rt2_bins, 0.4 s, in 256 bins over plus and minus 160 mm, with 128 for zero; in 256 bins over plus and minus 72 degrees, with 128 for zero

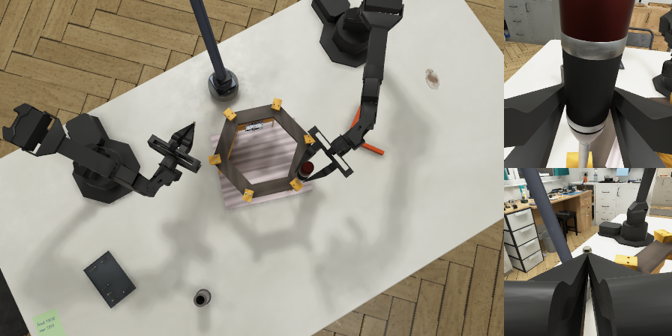R 153 -164 267, -50 86 -15, 86 50 2, 0. L 417 18 320, 14 -95 -27, -99 -14 -1, 30. Camera 515 -192 1414, -16 10 -98, 50 87 0

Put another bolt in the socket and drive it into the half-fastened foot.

0 128 128 128 128 128 128 255 128 128 128 128 128 128 157
